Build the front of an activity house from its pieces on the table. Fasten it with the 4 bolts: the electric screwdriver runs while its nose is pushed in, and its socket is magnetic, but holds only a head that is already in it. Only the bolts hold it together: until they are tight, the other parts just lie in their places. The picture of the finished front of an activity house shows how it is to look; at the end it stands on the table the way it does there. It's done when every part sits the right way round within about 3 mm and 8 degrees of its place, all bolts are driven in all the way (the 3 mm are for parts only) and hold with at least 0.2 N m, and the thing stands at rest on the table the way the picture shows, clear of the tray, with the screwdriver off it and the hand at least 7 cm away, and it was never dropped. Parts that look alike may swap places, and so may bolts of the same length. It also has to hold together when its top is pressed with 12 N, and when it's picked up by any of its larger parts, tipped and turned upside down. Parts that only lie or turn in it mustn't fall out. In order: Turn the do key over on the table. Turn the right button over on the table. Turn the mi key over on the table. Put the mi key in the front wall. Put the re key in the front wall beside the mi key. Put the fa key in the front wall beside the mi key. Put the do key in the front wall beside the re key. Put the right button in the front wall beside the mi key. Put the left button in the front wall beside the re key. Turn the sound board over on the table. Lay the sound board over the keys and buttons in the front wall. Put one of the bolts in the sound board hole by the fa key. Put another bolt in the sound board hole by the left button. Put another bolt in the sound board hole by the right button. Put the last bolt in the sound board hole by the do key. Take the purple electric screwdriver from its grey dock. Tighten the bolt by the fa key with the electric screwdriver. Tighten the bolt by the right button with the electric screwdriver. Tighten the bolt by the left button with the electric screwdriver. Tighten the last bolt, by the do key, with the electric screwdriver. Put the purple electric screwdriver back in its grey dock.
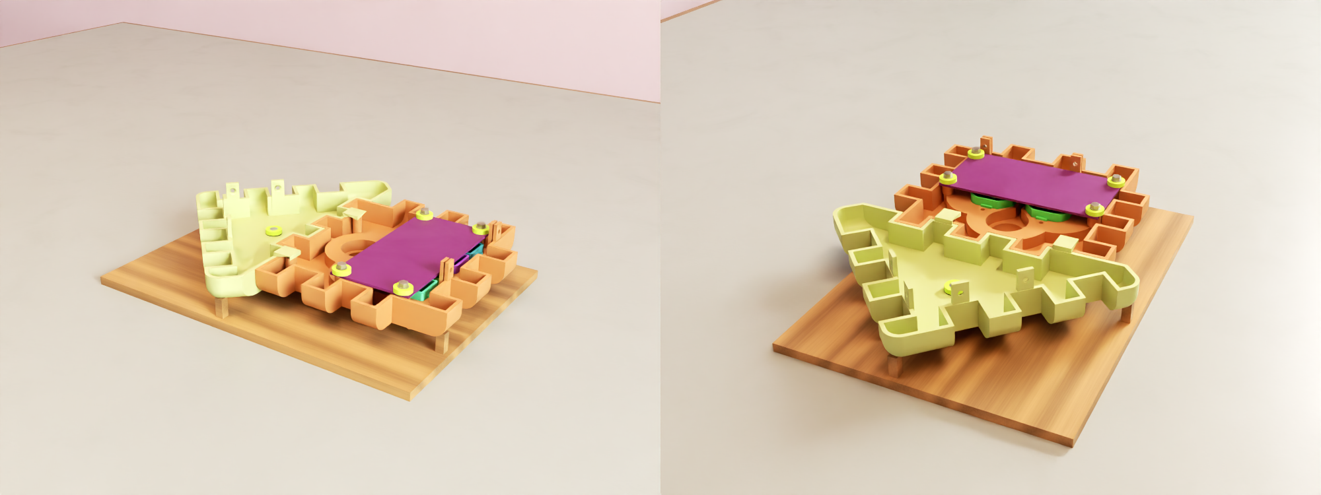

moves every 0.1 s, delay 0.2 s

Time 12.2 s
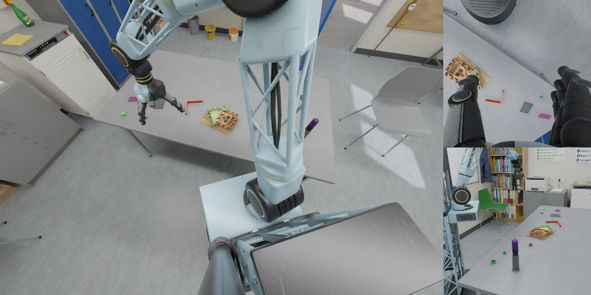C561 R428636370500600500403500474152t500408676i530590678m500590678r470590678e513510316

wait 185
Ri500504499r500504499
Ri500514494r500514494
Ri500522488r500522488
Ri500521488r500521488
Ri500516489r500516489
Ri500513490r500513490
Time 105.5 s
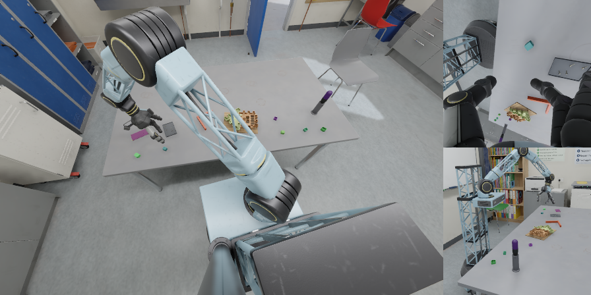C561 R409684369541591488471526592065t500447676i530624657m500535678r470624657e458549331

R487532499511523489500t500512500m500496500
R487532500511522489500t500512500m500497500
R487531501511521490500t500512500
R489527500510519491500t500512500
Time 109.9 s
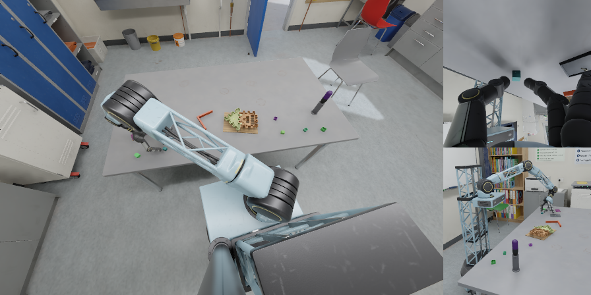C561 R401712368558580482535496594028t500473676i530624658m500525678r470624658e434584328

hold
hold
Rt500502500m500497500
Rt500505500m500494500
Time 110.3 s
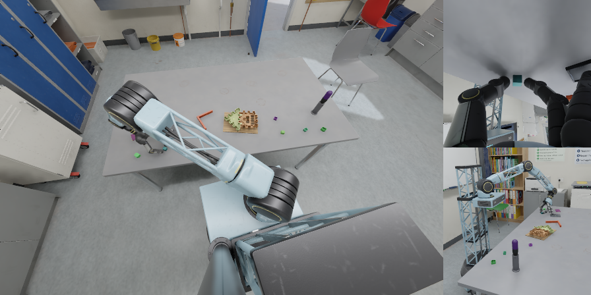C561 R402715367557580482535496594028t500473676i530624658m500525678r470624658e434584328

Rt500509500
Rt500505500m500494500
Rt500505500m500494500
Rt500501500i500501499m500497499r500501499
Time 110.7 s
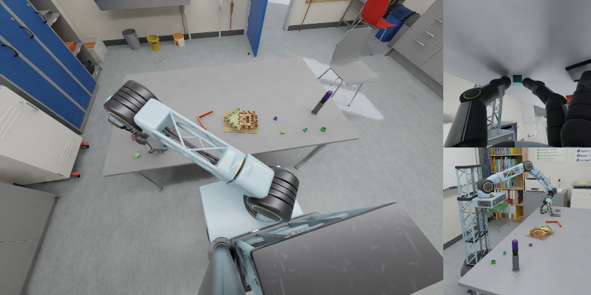C561 R402715367557580482535496594018t500478676i530624658m500520678r470624658e434584328

Rt500502499i500498501m500496498r500498501
Ri500497503r500497503
Ri500497503r500497503
Ri500499501r500499501
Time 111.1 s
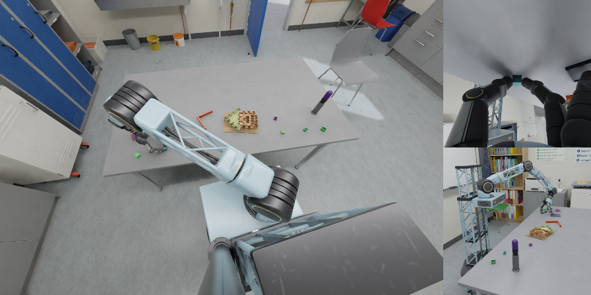C561 R402715367557580482535496594016t500479676i530621660m500519678r470621660e434584328

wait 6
Ri500499500r500499500
hold
hold
Ri500496503r500496503
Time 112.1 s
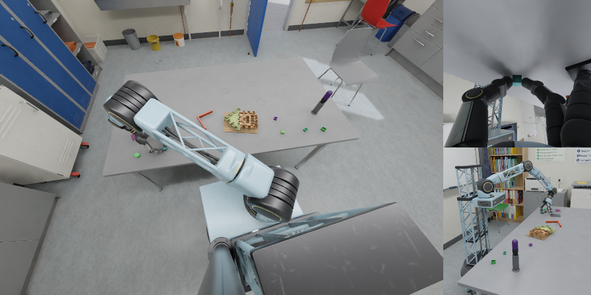C561 R402715367557580482535496594016t500479676i530617663m500518678r470617663e434584328

hold
R500499500
R500497500
R502493500499499501500
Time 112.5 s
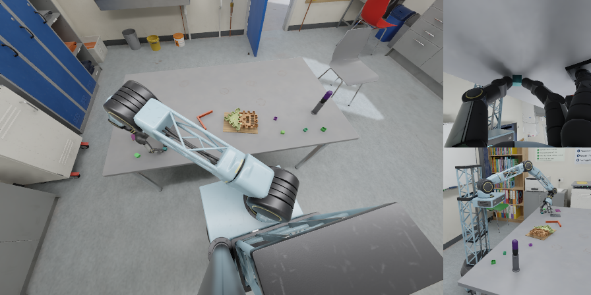C561 R402715367557580482535496594016t500479676i530615665m500518678r470614665e434584328

R506487501498499502500
R511484502496498505500
R516484504493496510500
R524485505491494515500
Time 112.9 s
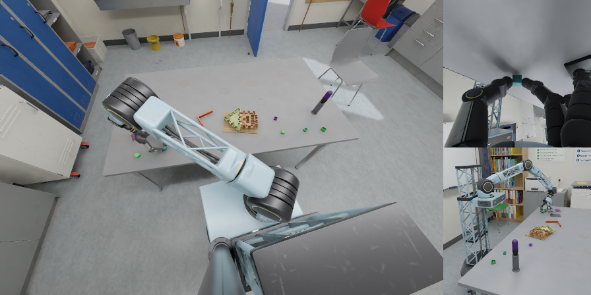C561 R404711367556581481533499594016t500479676i530613666m500518678r470613666e437578329

R531486506489493519500
R534489505489492521500
R533492506490491521500
R531495507491492521500e547470524
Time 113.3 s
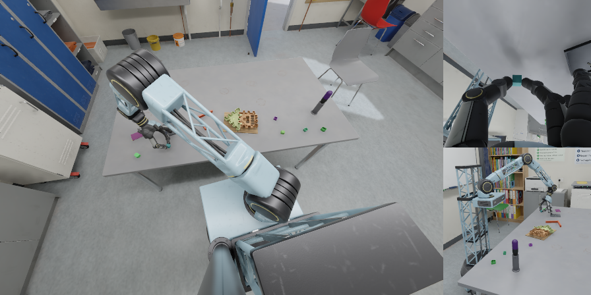C561 R414705369538589474521519596016t500479676i530613666m500518678r470613666e455559339

R529497507493492520500
R528498506494492519500
R529499505494492520500e545484523
R531501506494492522500e543487521
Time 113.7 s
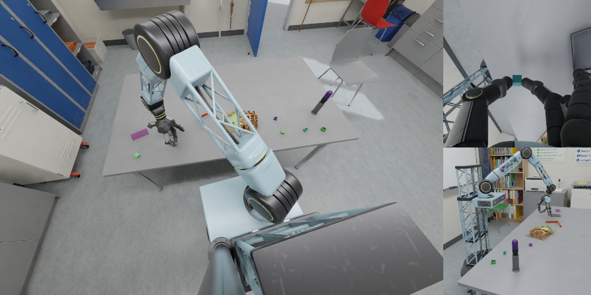C561 R427704371514593467500533594016t500479676i530613666m500518678r470613666e475548349

R531501507495492522500e544490521
R532502507497492522500e545494522
R531502506498493522500e546497522
R532502504499493521500e548500523
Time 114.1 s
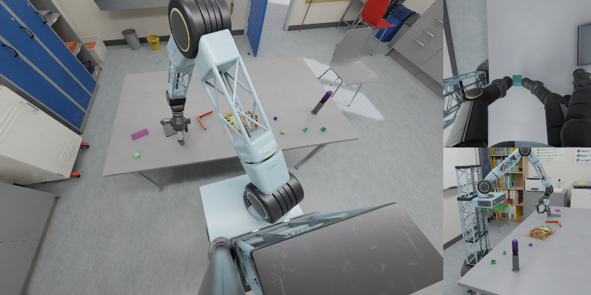C561 R439704374489591460476536590016t500479676i530613666m500518678r470613666e493543357

R532503504500493521500e549504523
R532505504500494521500e549508524
R530507503501494521500e548513524
R530509503502494521500e546517524
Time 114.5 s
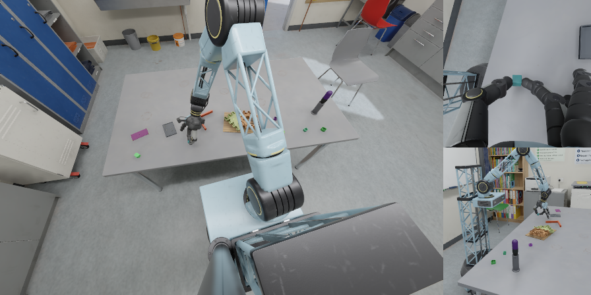C561 R452705375466584458456525586016t500479676i530613666m500518678r470613666e514544366

R530510504503495522500e543521523
R528511504503496521500e540523522
R522512503502497516500
R515512502502498511500m500497499
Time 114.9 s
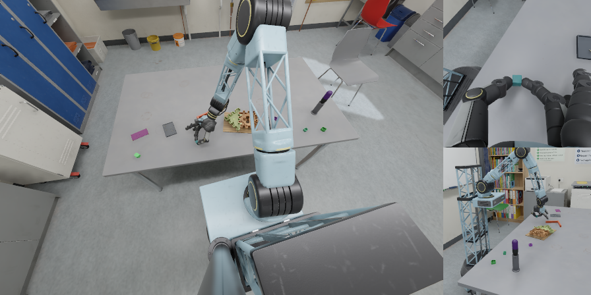C561 R464708377444572458443505582016t500479676i530613666m500518678r470613666e532552376

R508510501501499506500
R503508500
R501505500
R500502501500500500500m500498499
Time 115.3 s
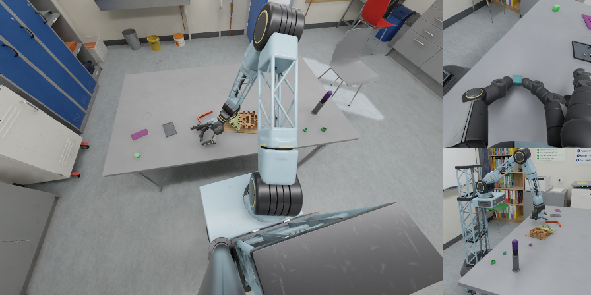C561 R469713377436564457441494581016t500479676i530613666m500518678r470613666e541559381

Rt500501500m500499500
R500500500t500499500m500501500
hold
Rt500498500m500501500
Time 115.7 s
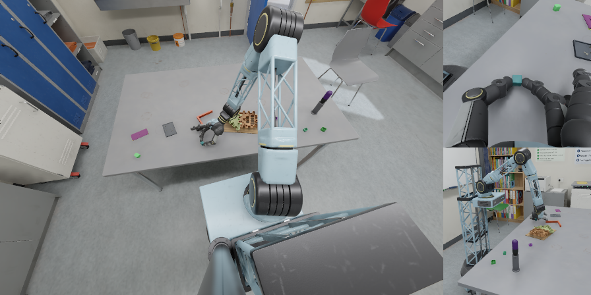C561 R470714377436564457441495580017t500479676i530613666m500519678r470613666e541560381

Rm500501500
Rt500496500m500503500
Rt500496500i500504497m500505500r500504497
Rt500496500i500508494r500508494
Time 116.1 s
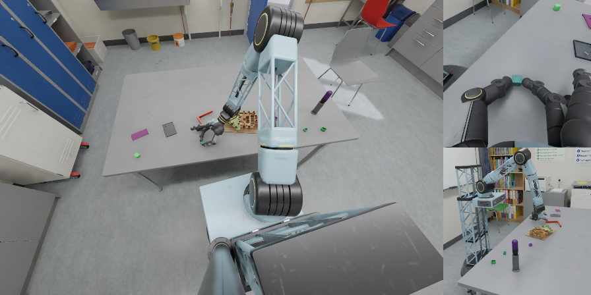C561 R470714377436564457441495581020t500477676i530613666m500520678r470613666e541560381

Ri500509493r500509493
Ri500507494r500507494
Ri500504496r500505496
Ri500503497
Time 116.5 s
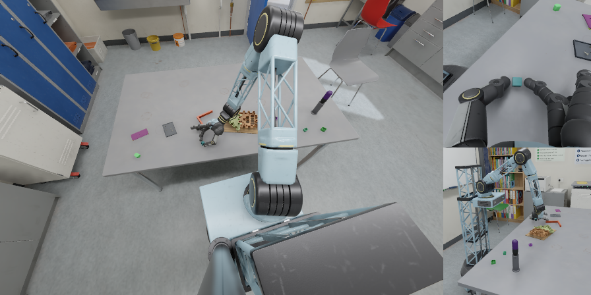C561 R470714377436564457441495581028t500473676i530621660m500525678r470621661e541560381

hold
hold
hold
hold
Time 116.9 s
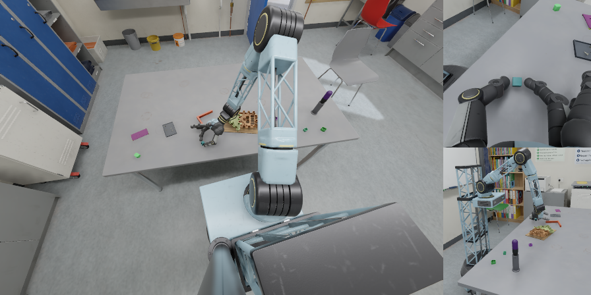C561 R470714377436564457441495581029t500473676i530624657m500525678r470624657e541560381

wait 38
R501498501
R502496502
R504491504
R505486505499499499500
R504484505497496494500
R501484503494494489500
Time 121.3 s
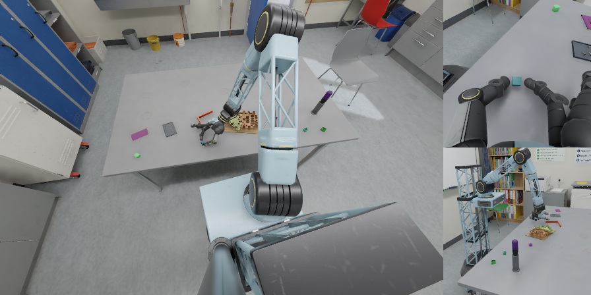C561 R471711379436564457441495581029t500473676i530624657m500525678r470624657e541557379

R497486501493491484500e460486487
R494488500492489479500e463492490
R493489499494489475500e465495491
R492490498496489473500e465496491
